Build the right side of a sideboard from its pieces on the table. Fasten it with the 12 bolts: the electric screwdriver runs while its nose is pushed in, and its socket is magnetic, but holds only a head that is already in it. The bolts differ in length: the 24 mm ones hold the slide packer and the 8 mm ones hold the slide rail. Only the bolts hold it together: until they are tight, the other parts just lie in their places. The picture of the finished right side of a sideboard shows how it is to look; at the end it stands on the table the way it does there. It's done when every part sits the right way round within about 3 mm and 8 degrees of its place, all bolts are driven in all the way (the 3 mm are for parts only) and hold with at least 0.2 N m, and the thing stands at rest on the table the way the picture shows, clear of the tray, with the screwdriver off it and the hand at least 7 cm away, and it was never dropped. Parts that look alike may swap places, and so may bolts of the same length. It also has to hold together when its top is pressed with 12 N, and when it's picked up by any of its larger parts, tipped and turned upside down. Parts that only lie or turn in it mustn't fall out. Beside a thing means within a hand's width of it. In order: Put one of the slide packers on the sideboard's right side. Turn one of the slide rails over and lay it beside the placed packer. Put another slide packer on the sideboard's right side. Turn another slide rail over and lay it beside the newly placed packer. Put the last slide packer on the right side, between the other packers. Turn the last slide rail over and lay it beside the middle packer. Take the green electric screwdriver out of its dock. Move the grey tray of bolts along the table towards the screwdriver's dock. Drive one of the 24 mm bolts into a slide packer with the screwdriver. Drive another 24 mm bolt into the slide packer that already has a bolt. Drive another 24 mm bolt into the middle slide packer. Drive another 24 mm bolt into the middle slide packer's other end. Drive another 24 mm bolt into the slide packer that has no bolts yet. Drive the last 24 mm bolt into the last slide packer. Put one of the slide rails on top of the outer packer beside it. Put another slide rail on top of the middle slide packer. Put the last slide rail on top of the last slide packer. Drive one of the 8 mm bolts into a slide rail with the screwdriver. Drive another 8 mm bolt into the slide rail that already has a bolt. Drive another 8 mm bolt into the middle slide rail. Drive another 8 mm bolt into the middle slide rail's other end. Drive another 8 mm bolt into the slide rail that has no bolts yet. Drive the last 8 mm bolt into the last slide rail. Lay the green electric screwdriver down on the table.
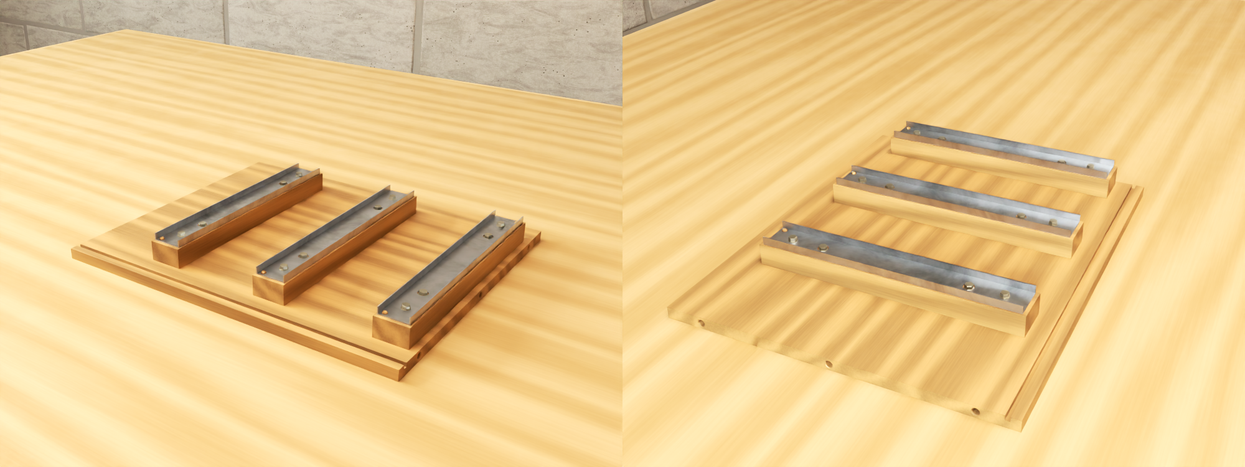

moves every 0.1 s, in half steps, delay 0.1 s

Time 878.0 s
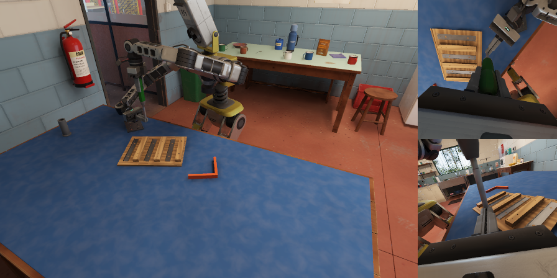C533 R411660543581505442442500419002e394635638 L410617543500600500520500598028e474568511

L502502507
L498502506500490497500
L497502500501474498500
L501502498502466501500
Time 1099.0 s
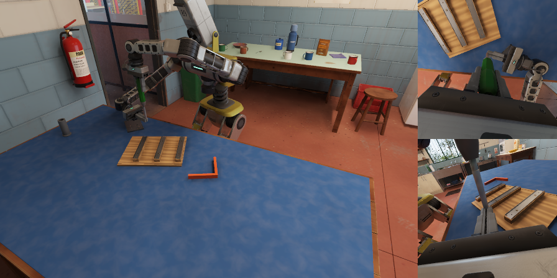C533 R411661543580518443442500418001e398642639 L410617543500600499418501558028e477561515

hold
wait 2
L500498500501500498500
hold
hold
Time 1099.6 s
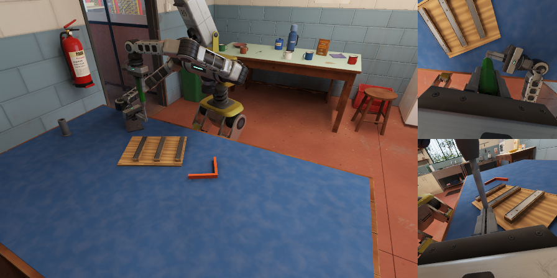C533 R411661543580518443442500418001e398642639 L410617543500600499418501558028e476561515

hold
hold
hold
hold
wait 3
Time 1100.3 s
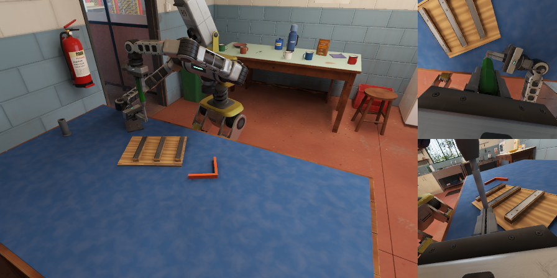C533 R411661543580518443442500418001e398642639 L410617543500600499418501558028e476561515

hold
hold
hold
R500500500500500500514
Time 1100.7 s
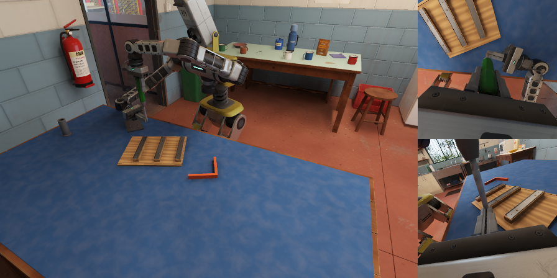C533 R411661543580518443442500418001e398642639 L410617543500600499418501558028e476561515

R500500500500502500511
R497500500
R484496513502500501500
R469494524502498504500
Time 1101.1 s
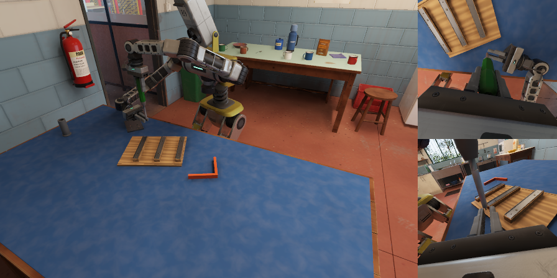C533 R409661544580519443442500419012e398641639 L410617543501600500418501558028e476561515

R464506533502486523500
R467520535503472542500 L501500498
R472524536506466555500 L518504491
R476526535506466558500 L540508484
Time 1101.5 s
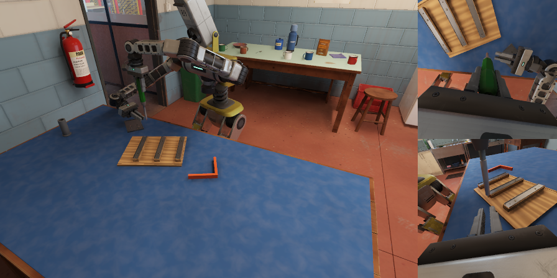C533 R403663550581537454454490412012e395637638 L411617543501600500418501558028e476561515

R476526532506466558500 L565512474
R473528532506466558500 L581516467e563474438
R471526531508464559500 L589518463
R470524532508464559504 L594520464
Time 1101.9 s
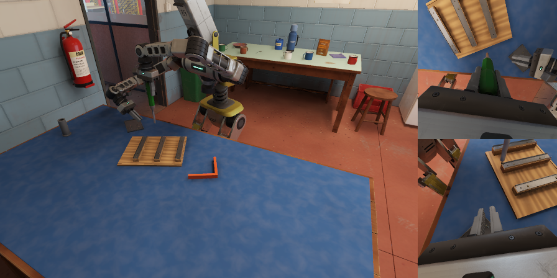C533 R397669557565572476486481403012e391630637 L426621537500600500418500558028e486557504

R468524531506466558500 L593518461
R467522530506466558497 L593516461
R465520528506466558500 L593518461
R467518527506466555500 L589518463
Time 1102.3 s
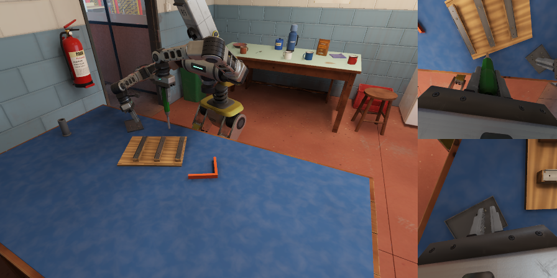C533 R390674564531595493520487403013e389625638 L446626529500600500418500558028e503555491

R472514521504472545500 L573516470
R479510516504480532500 L552512479
R489506509503490518500 L528504489
hold
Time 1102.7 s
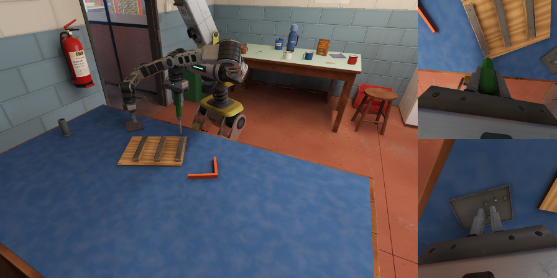C533 R385677568502600500540499409013e388623641 L461629523500600500418500558028e518557484

R500500500 L500498500
hold
hold
hold
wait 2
